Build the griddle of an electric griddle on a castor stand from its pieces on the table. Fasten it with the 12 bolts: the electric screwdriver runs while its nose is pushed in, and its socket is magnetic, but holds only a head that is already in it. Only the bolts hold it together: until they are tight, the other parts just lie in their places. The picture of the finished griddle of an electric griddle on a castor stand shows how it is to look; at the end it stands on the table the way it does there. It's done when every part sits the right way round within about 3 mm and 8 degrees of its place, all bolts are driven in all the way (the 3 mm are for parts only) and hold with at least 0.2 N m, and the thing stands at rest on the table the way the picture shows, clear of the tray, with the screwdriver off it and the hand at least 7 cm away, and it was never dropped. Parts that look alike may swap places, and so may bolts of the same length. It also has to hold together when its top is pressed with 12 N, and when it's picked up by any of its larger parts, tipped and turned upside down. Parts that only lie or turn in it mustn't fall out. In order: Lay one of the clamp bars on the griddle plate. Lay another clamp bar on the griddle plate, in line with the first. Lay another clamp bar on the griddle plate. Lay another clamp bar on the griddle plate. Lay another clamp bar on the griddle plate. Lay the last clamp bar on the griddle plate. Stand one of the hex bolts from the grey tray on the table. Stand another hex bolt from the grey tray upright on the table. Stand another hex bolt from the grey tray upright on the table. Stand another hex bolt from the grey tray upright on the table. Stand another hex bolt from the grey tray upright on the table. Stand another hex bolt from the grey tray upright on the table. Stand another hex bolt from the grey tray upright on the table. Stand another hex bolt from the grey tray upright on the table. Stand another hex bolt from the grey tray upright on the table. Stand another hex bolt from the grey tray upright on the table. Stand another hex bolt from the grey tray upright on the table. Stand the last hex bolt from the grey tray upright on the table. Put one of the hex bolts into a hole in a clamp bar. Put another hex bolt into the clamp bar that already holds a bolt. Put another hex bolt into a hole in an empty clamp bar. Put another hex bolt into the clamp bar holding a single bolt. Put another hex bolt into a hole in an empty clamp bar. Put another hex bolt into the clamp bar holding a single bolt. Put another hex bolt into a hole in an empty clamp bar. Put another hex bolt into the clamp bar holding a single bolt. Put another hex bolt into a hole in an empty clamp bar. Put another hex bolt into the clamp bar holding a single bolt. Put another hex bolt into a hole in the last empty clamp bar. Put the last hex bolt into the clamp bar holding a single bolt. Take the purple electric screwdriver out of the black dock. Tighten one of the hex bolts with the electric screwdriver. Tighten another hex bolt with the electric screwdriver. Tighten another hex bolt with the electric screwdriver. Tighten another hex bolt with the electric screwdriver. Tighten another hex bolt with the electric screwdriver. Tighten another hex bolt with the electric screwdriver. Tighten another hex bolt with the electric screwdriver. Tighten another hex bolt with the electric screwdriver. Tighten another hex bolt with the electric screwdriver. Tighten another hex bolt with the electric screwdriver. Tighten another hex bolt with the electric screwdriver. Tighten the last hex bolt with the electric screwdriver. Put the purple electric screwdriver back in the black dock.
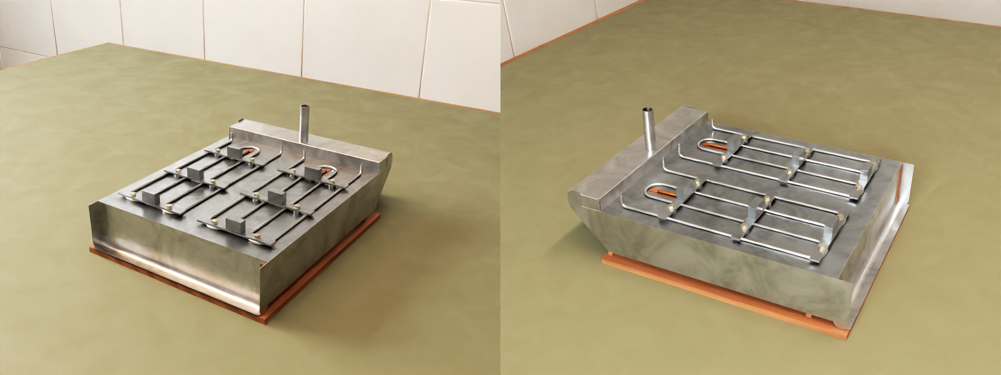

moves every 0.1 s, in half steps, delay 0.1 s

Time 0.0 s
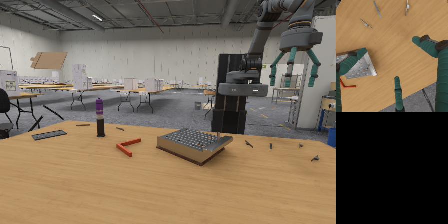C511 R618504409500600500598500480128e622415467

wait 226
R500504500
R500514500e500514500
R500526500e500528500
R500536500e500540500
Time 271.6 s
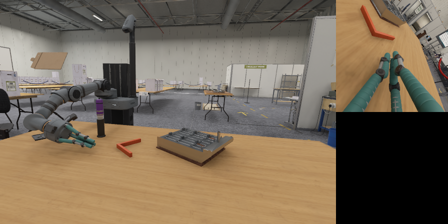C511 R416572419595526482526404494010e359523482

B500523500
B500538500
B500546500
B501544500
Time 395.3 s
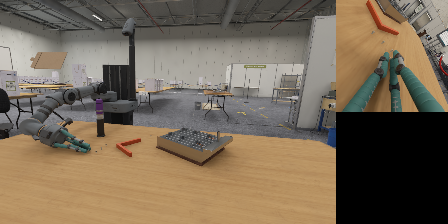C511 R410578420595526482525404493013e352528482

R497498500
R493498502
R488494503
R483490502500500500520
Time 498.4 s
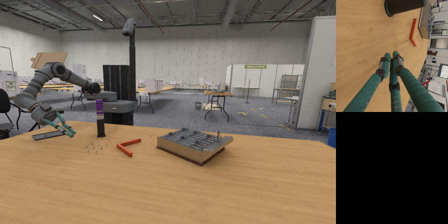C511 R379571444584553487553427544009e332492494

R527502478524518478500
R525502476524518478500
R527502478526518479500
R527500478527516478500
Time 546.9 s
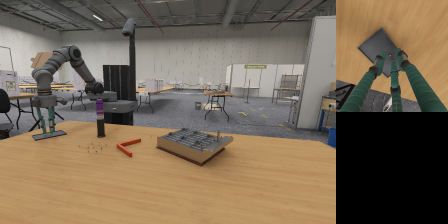C511 R335574466501600500582499443023e349464511

hold
hold
R501502498
R504504495
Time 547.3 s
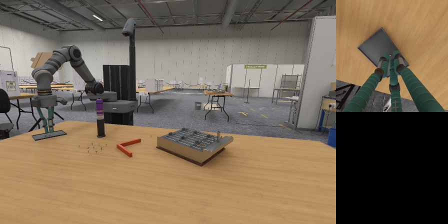C511 R335574466501600500582499442014e349464511

R508508493498500499500
R510512493495500496500
R509512494
R504512495
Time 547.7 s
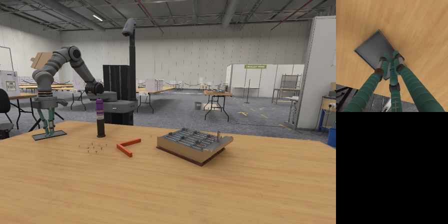C511 R337576465502600498582497443014e349465510

R502512497498502499500
R500510500
R498508503
R496506502
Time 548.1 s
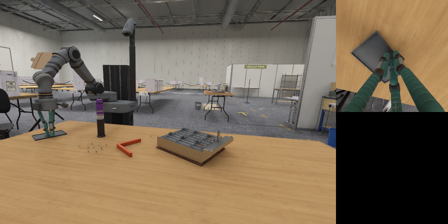C511 R337578465503600497581496442014e348466509

R495502504
R491502506
R488502509
R490502507
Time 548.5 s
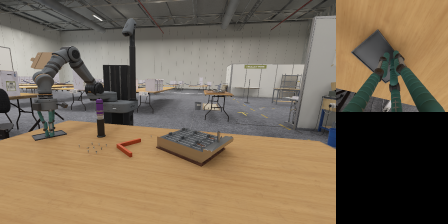C511 R336578466503600497581496442013e347465509

R494502505
hold
hold
hold
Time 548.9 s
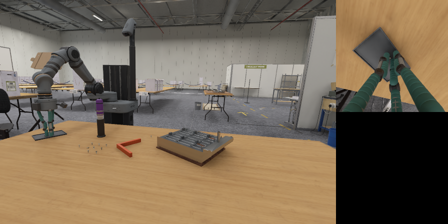C511 R335578466503600497581496442014e347465510

R500502500
hold
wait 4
R500502500500500500495
hold
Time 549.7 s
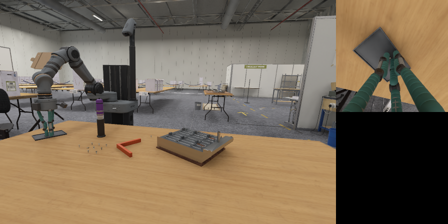C511 R335578466503600497581496442014e347465510

hold
hold
hold
hold
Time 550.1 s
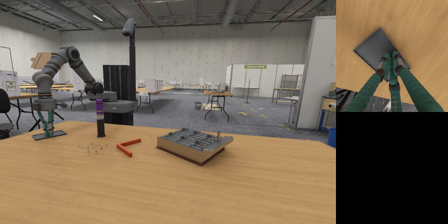C511 R335578466503600497581496442010e347465510

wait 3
R500500500
R500496500
R500492500
R500490500
R500492500
hold
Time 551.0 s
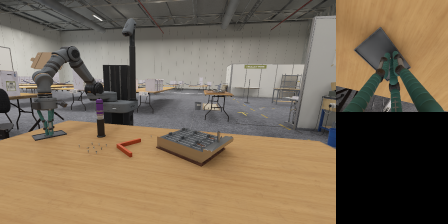C511 R335577466503600497581496442010e347464511

hold
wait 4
R500498500
R500492500
R500484500
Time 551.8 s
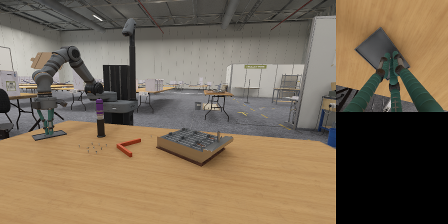C511 R335576466503600497581496442010e347464511

R500476500
R502474497500498500500
R507476498500498497500
R515484496499498492500
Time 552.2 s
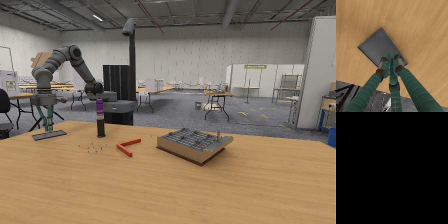C511 R336571466504600497582495443010e348462514

R524494491496494485500
R534500485495492476500
R544502481494490471500
R553502480492488467500
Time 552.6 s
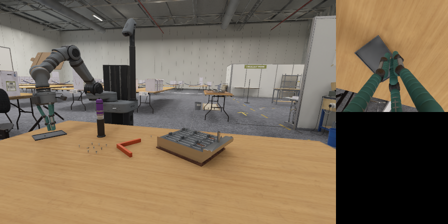C511 R343570463520598494583480448010e345464513

R558502479489488464500
R560502477488490463500
R560500477488490463500
R558500476488488463500
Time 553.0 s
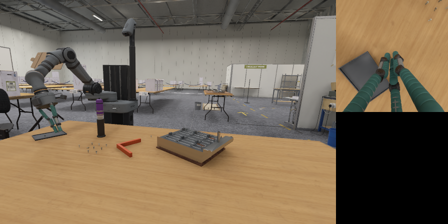C511 R354570459542590490580458456010e341467510

R558502476486488465500
R560502477485490464500
R560502477485492464500
R558502476485492464500
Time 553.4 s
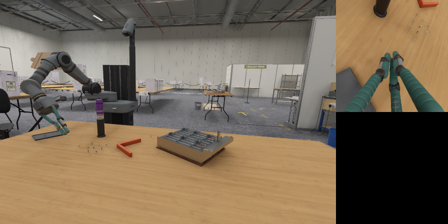C511 R369570453567573486567432469010e335476503

R560502477485492464500
R560502477484492465500
R560504477482494464500
R558504479484496465500
